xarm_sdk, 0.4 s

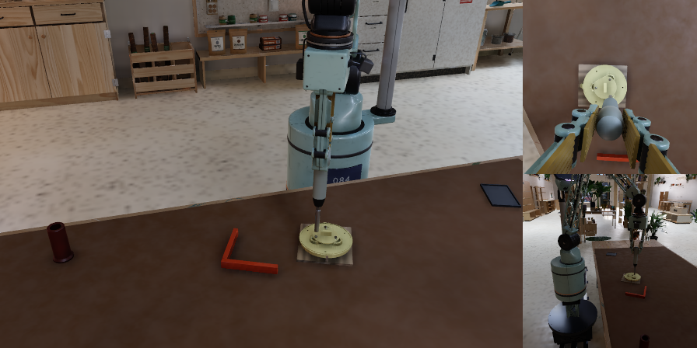R 521 -265 260, 1 -1 -100, 86 -51 1, 36. Base. Camera 1366 -654 736, -83 25 -49, 29 96 0
arm.set_servo_cartesian([520.7, -265.2, 259.6, 179.4, 0.1, 59.2])
arm.set_gripper_position(176)
base.move(0.0, 0.0, 0.0)

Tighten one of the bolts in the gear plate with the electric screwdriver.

arm.set_servo_cartesian([520.7, -265.2, 262.6, 179.4, 0.1, 59.2])
arm.set_gripper_position(117)
base.move(0.0, 0.1, 0.0)
